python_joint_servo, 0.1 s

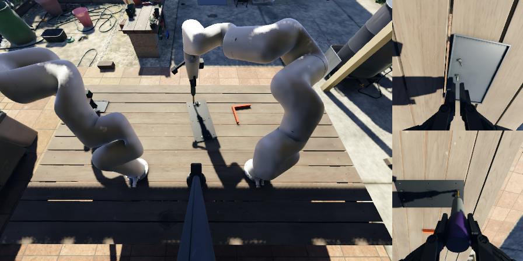R joints 30 19 10 92 -3 68 -62, 509 22 227, 0 1 -100, 98 21 0, 34. L joints -24 30 -19 109 16 45 45, 471 687 50, 1 -4 -100, 99 14 1, 7. Camera -97 0 788, 46 0 -89, 0 -100 0
right.servo_j([0.517, 0.340, 0.173, 1.611, -0.055, 1.189, -1.082])
right.gripper.move(0.034)
left.servo_j([-0.425, 0.522, -0.327, 1.904, 0.282, 0.777, 0.790])
left.gripper.move(0.007)

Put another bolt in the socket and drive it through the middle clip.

right.servo_j([0.517, 0.338, 0.174, 1.611, -0.054, 1.190, -1.083])
right.gripper.move(0.000)
left.servo_j([-0.414, 0.518, -0.331, 1.912, 0.265, 0.771, 0.786])
left.gripper.move(0.009)
